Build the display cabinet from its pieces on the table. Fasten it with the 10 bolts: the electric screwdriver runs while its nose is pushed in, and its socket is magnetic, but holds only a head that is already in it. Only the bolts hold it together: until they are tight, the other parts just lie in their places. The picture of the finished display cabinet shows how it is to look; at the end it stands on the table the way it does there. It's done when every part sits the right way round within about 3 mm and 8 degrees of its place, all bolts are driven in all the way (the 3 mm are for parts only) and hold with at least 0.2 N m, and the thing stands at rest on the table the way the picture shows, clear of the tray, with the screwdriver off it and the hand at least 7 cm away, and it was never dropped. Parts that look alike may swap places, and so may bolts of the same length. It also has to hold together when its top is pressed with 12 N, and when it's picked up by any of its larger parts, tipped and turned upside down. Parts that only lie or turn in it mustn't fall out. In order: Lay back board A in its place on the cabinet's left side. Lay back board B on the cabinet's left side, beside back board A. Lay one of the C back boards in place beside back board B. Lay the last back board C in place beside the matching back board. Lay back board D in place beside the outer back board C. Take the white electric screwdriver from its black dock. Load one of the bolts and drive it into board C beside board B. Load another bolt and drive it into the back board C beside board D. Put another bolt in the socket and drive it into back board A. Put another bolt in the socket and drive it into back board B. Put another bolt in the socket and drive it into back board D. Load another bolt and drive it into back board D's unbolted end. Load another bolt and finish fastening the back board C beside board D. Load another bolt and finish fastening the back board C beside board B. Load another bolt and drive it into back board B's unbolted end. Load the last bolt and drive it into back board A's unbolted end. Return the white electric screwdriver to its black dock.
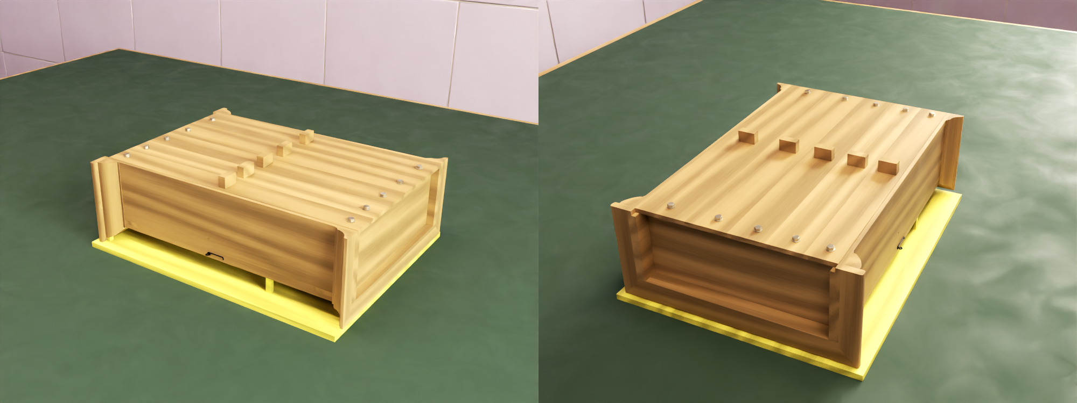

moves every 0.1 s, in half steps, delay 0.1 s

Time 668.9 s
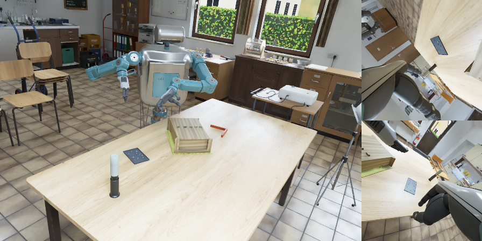C524 R422649645501600499528498404010t515529624i515564626m506544574e356629700 L495646619541524412590477536096t516512623i521394624m504394625e558631706

B542448520
B541449519
B539452518
B537455517
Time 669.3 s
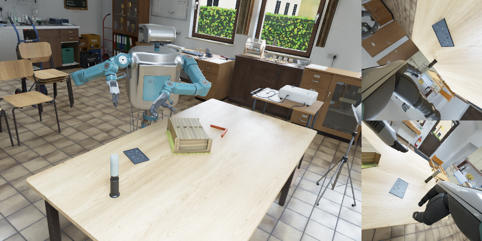C524 R414649618501600499534499406010t515529624i515564626m506544574e344629669 L488646596546524415588477541096t516512623i521394624m504394625e546631687

B534458516
B530463515
B525468513
B521473510
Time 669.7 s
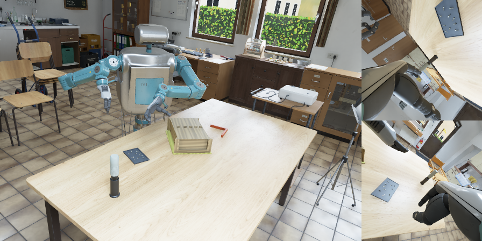C524 R409650597501600499539499408010t515529624i515564626m506544574e337629645 L484646578550524417586477545096t516512623i521394624m504394625e537631672

B516479507
B511486505
B506492503
B502496502
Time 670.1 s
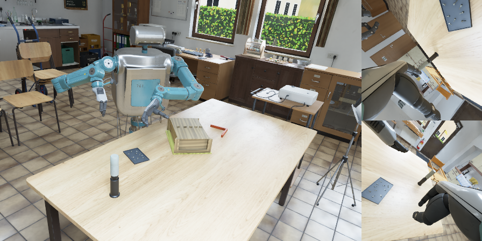C524 R407649589501600499540499408010t515529624i515564626m506544574e334629636 L482646572552524418585477547096t516512623i521394624m504394625e534631666

B503494502
B506486504
B509477507
B513470510
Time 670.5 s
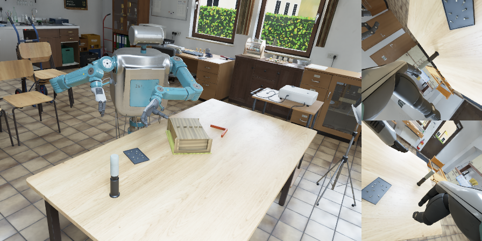C524 R404649584501600499541499409010t515529624i515564626m506544574e331629630 L480646568553524418585477548096t516512623i521394624m504394625e530631663

B516463512
B518457514
B521451516
B523447518
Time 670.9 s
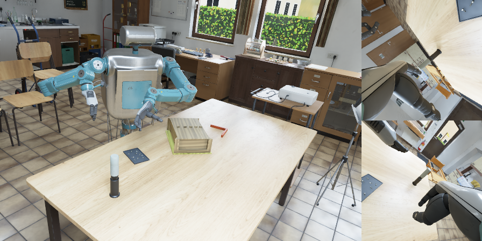C524 R396649568501600499545498411010t515529624i515564626m506544574e321629610 L473646555556524421583477551096t516512623i521394624m504394625e519631652

B524444519
B526441519
B527439520
B527438520
